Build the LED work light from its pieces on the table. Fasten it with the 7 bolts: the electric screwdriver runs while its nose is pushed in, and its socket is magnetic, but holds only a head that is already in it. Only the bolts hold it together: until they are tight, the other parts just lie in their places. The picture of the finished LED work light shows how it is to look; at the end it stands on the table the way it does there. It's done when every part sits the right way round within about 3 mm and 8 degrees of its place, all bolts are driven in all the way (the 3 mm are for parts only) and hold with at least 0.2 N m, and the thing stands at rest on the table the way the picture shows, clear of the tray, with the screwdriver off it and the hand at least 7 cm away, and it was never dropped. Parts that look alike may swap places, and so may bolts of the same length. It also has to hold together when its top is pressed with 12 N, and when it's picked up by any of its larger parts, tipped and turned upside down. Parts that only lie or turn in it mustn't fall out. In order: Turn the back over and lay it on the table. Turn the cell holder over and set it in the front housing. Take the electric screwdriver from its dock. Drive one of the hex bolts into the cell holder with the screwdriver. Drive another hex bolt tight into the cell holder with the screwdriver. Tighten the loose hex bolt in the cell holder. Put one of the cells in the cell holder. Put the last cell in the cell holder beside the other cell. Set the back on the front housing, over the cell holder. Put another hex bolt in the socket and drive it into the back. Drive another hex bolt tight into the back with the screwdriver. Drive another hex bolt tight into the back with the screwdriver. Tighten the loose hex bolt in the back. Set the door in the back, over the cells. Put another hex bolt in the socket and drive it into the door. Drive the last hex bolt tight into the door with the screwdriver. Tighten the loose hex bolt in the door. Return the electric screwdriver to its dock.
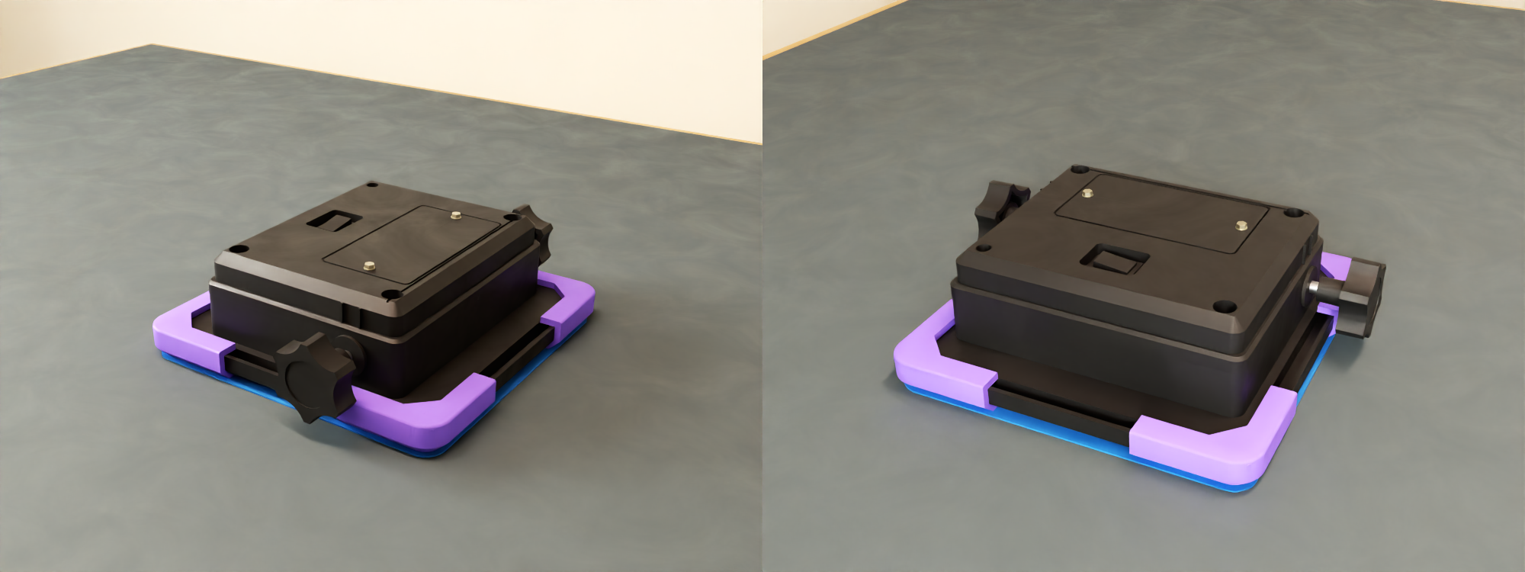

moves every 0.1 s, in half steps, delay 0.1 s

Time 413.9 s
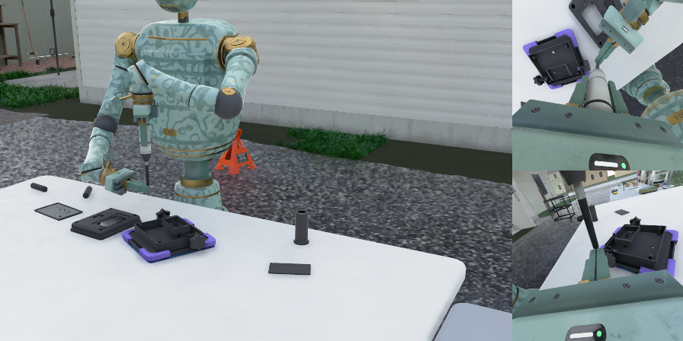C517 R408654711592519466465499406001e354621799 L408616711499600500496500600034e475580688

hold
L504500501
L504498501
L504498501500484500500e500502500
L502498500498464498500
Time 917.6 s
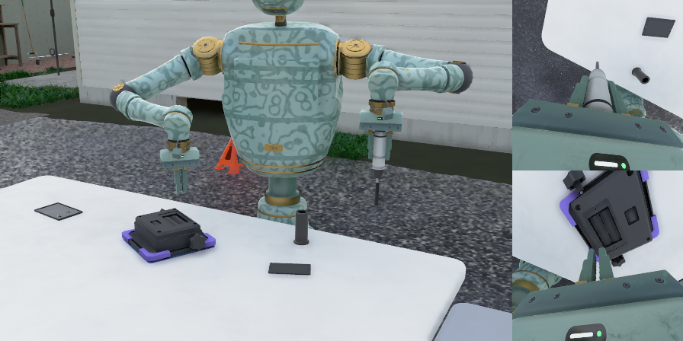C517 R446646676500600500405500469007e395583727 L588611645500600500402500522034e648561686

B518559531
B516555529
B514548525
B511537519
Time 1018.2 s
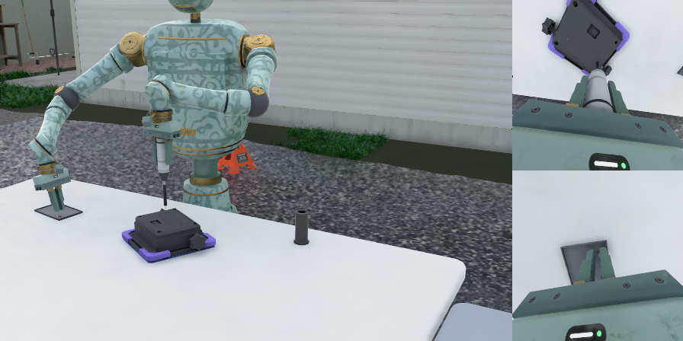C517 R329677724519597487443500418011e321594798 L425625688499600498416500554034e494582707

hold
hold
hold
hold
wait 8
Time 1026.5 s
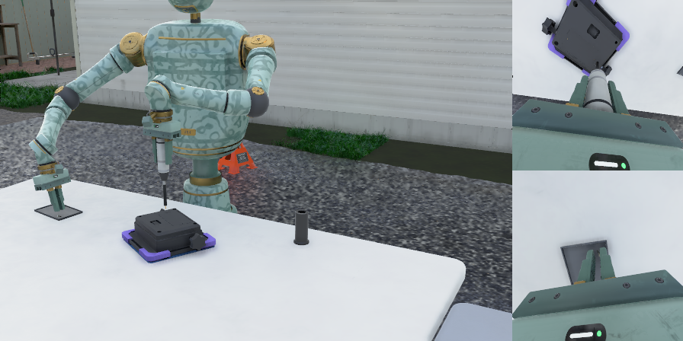C517 R329677724519597487443500418011e321594798 L425625688499600498416500554034e494582707

hold
hold
hold
hold
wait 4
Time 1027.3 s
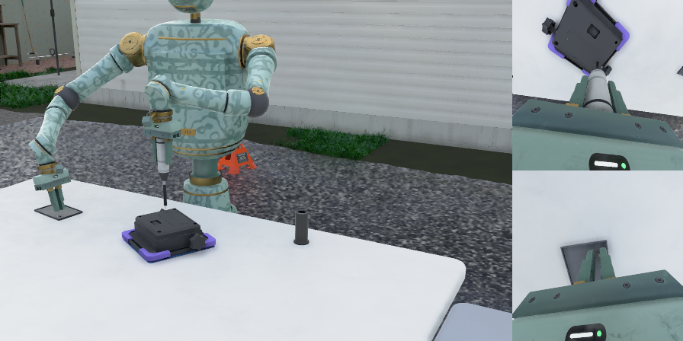C517 R329677724519597487443500418011e321594798 L425625688499600498416500554034e494582707

hold
hold
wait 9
R502502500500498500500 L502498498
R506512501500494500500 L505502495
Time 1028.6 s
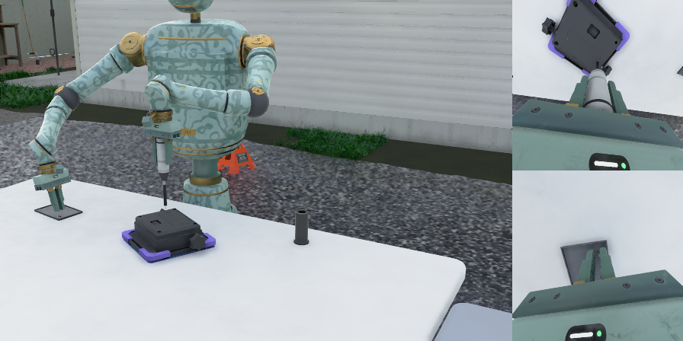C517 R329677724519597487444500417011e322595798 L425625687499600498416500554034e494582707

R508520501500490500500 L509506491e501512504
R506520501 L511508493
R502514500500496502500 L509508495
R502510500 L504506499
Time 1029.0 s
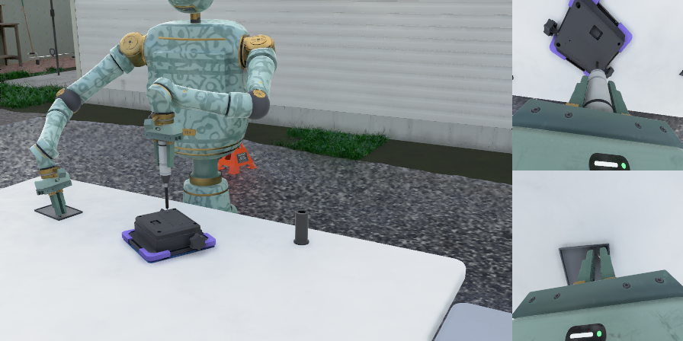C517 R331681724519597488448500415011e323597796 L427627686499600499416500554034e496585708

R502508500 L500504500
L500502502
R500502500 L500502502
hold
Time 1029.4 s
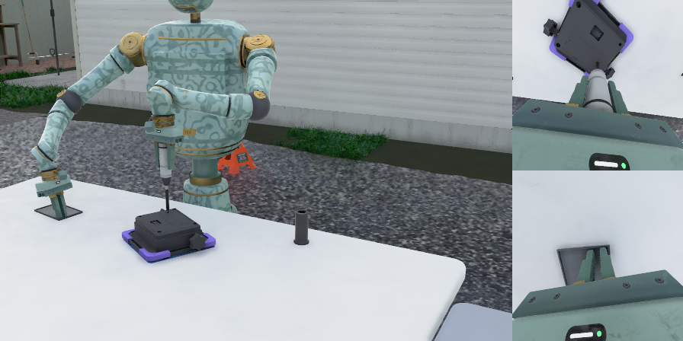C517 R331682724519598488448500415011e324597796 L427628686499600498416500554034e495586709

hold
R500498502
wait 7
R500498500500500500489
hold
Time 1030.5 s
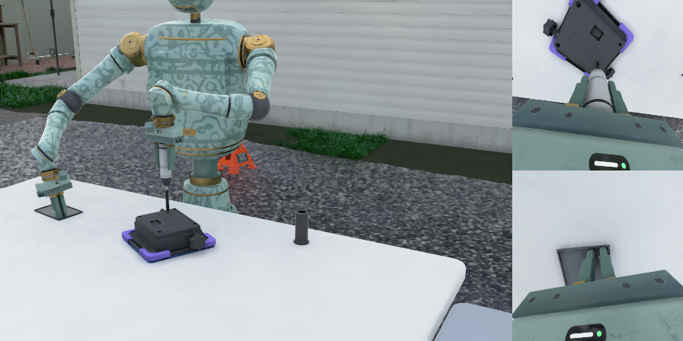C517 R331682724519598488448500415006e324597796 L427629686499600498416500554034e495586709

hold
hold
hold
hold
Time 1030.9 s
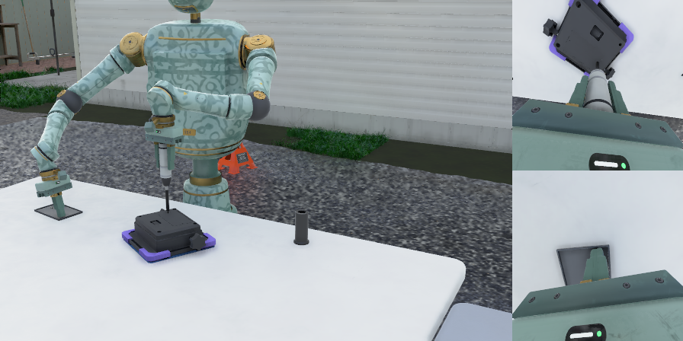C517 R331682724519598489448500415000e324597796 L427629686499600498416500554034e495586709

hold
hold
hold
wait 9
R502500502500500500514 L502498502
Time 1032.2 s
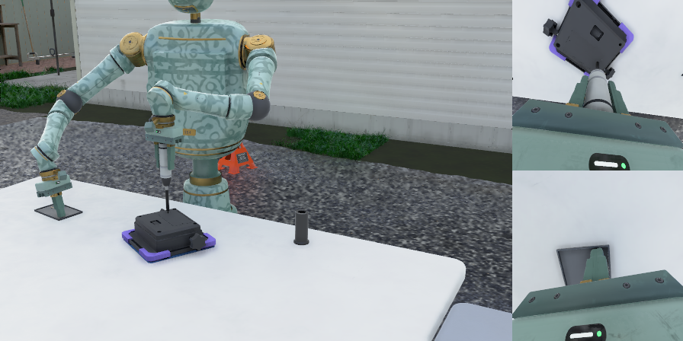C517 R331682724519598489448500415000e324597796 L427629686499600498416500554034e495586709

R502500502500500500511 L502500502
R500498502 L502502500
R500490500 L502504500
R500484500 L500506500
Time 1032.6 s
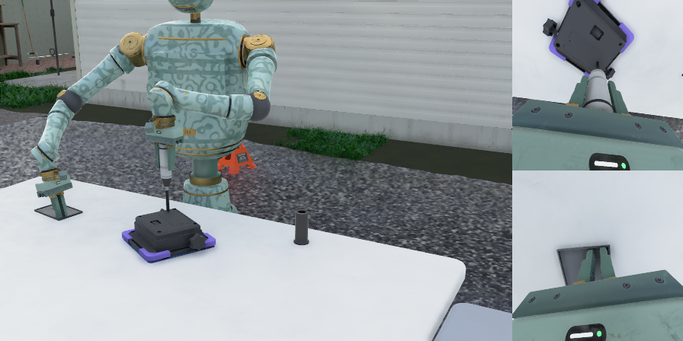C517 R331682724519598489448500415011e324597796 L427629686499600498416500554034e496586709

R500482500 L500508502
R500484500 L502512502
R498488500 L502510500
hold
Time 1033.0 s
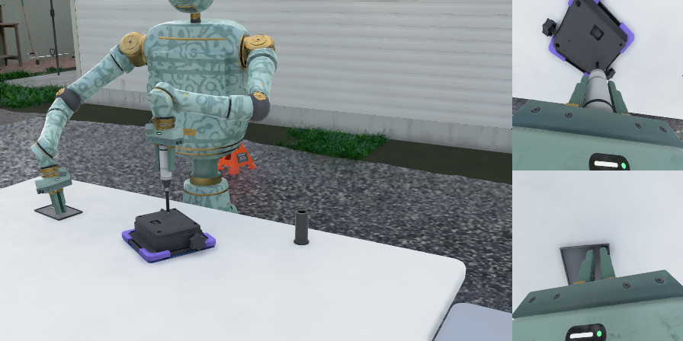C517 R331679724519598488448500415011e322596797 L427630686499600498416500554034e496587709

R500500500
hold
hold
L504506503
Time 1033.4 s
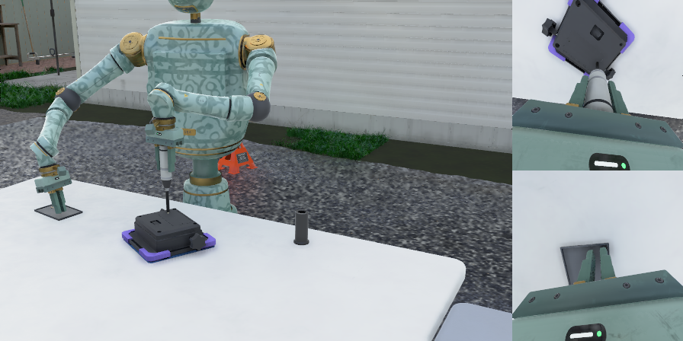C517 R331679724519598488448500415011e323596797 L427630686499600499416500554034e496587709

R500498500
L502506502
hold
hold
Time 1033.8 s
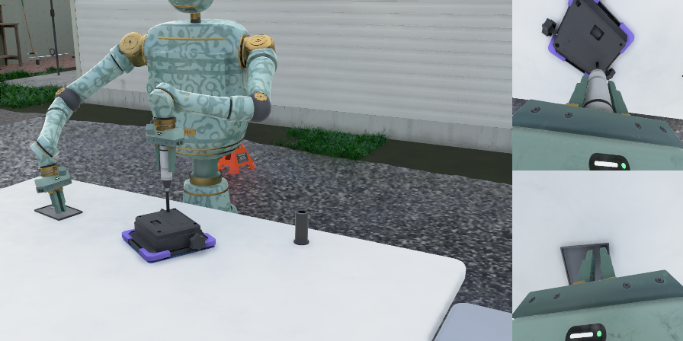C517 R331678724519598489448500415011e322596797 L427630686498600498416500554034e496587709

L500506500
hold
L502504500
hold
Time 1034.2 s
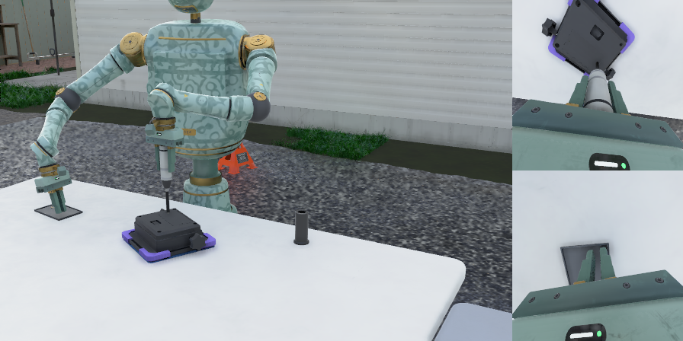C517 R331678724519598489448500415011e322596797 L427630686499600498416500554034e496587709

L502502502
hold
L502502500
hold
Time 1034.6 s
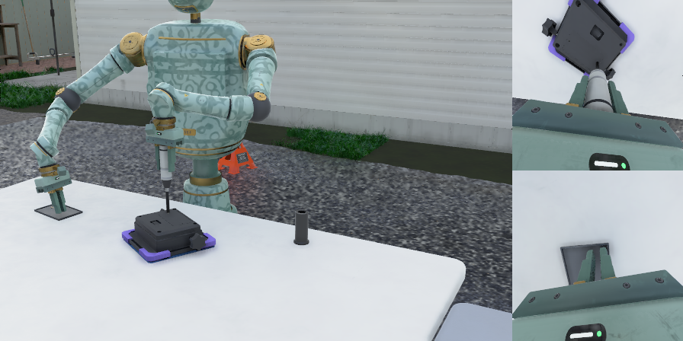C517 R331678724519598489448500415011e322596797 L427630686499600498416500554034e496587709

hold
hold
hold
hold
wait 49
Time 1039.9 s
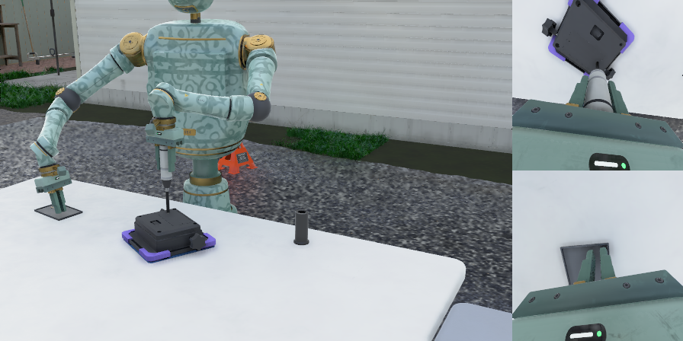C517 R330678724519598489448500415011e322596797 L427630686498600498416500554034e496587709

hold
hold
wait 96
R500494500 L502502502
R500476502500498500500 L502496502
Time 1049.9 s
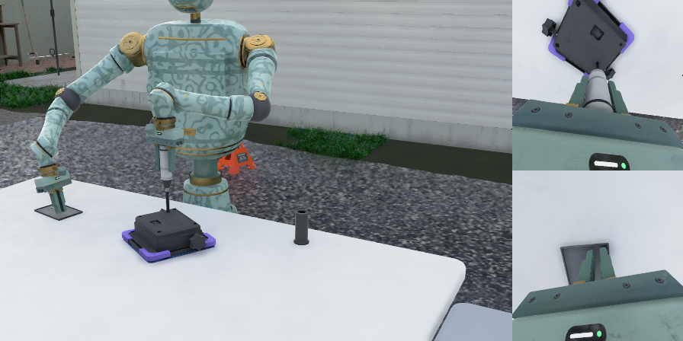C517 R331678724519598489448500415011e322595797 L427630686498600498416500554034e496587709

R492466513500486502503 L500490502
R482468540501460510500 L500484502
R471478565502436516495 L499480504
R463488578503422519500 L499486504
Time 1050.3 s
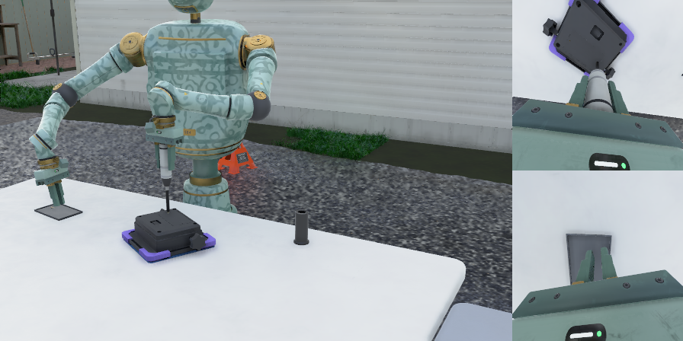C517 R327672731515599493472498404010e318591802 L427628686499600498416500554034e496585708

R459498575503422519500
R460510571503426519500
R470520556502440514500
R484528530501468508500
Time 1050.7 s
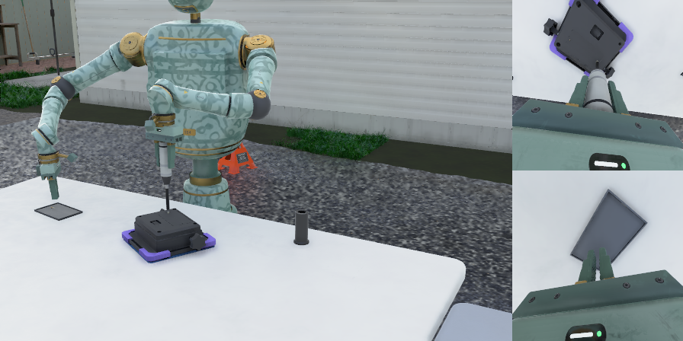C517 R319674746503600500524499403008e315587811 L427628686499600498416500554034e496585708

R495526507
hold
R502502500500500500500
hold
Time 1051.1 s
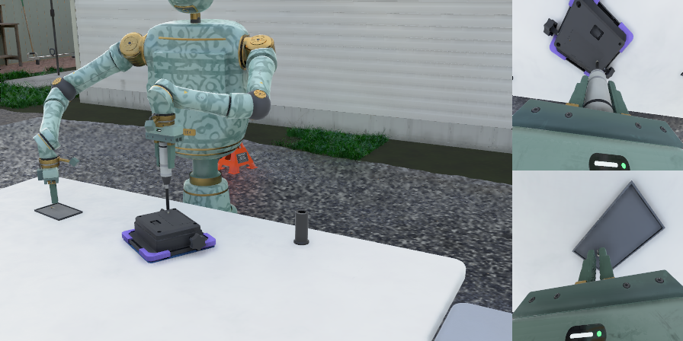C517 R318677747502600500529500404008e315588811 L427628686499600498416500554034e496585708

R500500502
hold
hold
hold
hold
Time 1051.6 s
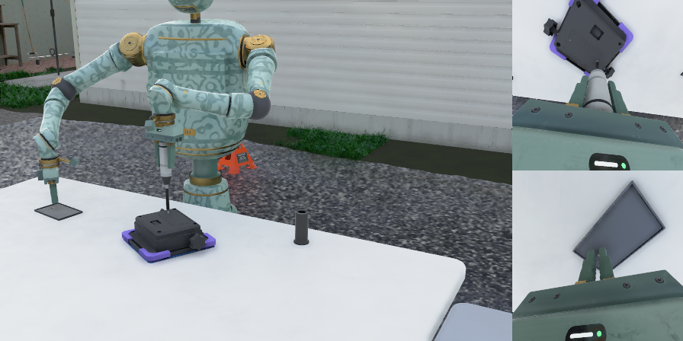C517 R318677747502600500529500404008e315588811 L427628686499600498416500554034e496585708

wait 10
R500506502
R502516502
R502520502
R500516502
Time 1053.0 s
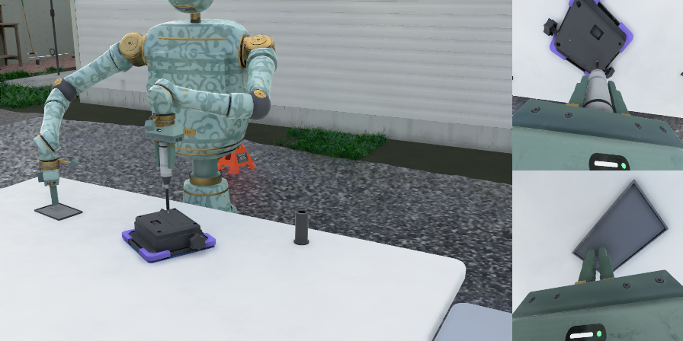C517 R318680747502600500529500404008e316590810 L427628686499600498416500554034e496585708

R500512500
R500510500
R500506500
hold
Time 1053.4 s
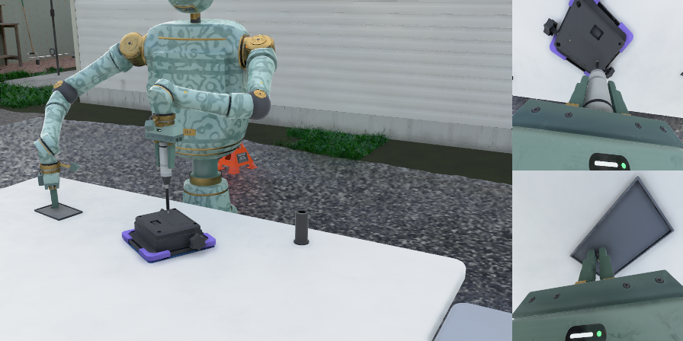C517 R318682747502600500529500404008e317591809 L427628686499600498416500554034e496585708

hold
hold
R502500502
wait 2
R500498500
hold
R500498500500500500492
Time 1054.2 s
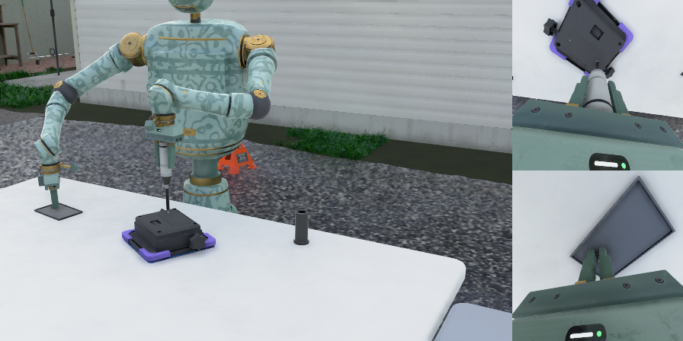C517 R318683747502600500529500404008e317591809 L427628686499600498416500554034e496585708

hold
hold
hold
hold
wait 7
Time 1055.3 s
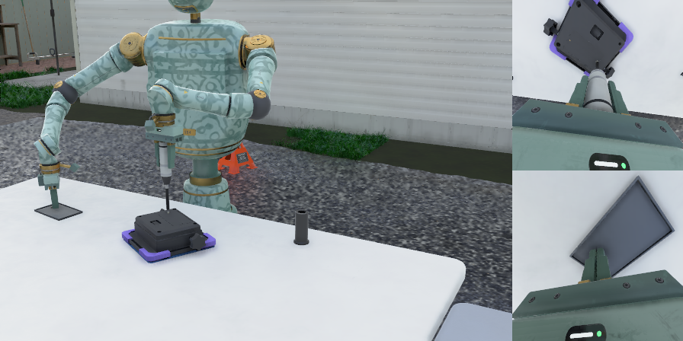C517 R318682747502600500529500404002e317591809 L427628686499600498416500554034e496585708

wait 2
R500484500
R498466500
R498446500
R500436500500502500500
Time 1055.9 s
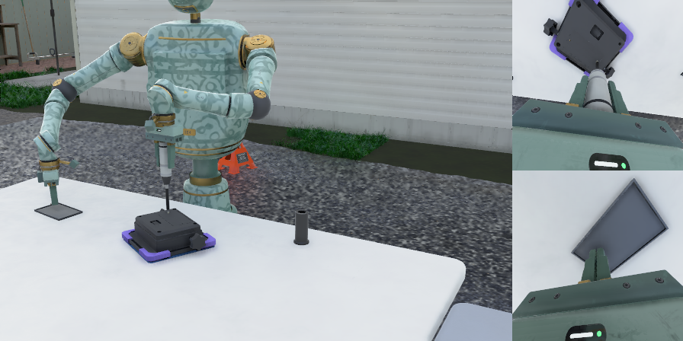C517 R318676747502600500529500404002e315588811 L427628686499600498416500554034e496585708

R510430499500510500500
R523434497502522500500
R552450489502546500500
R577472482502570500500
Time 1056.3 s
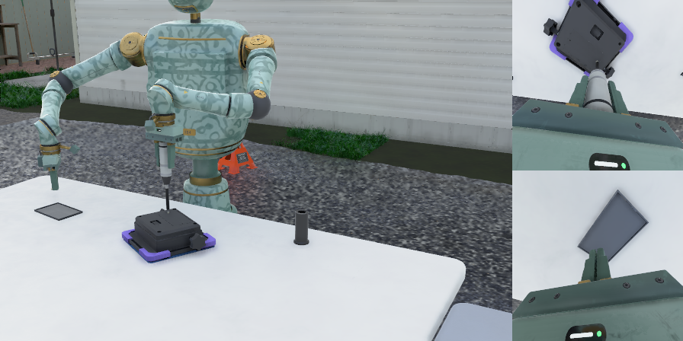C517 R323663746501600500511500401002e312582813 L427628686499600498416500554034e496585708

R594486481500582500500
R596490481500584500500
R596490481500584500500
R594490479502584500500
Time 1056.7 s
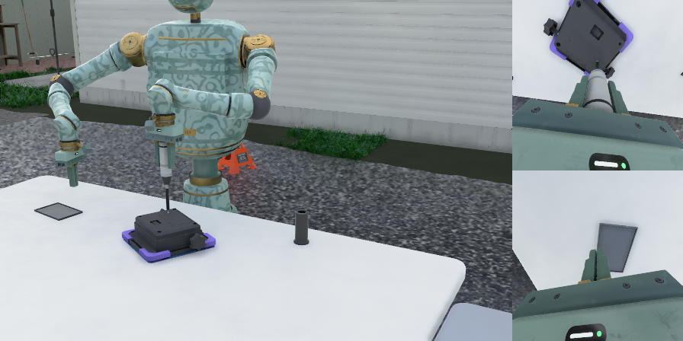C517 R343661741501600500453500412002e315587806 L427628686499600498416500554034e496585708

R592492476500586500500
R592492478500586500500
R592492478502584498500
R596492481507582495500
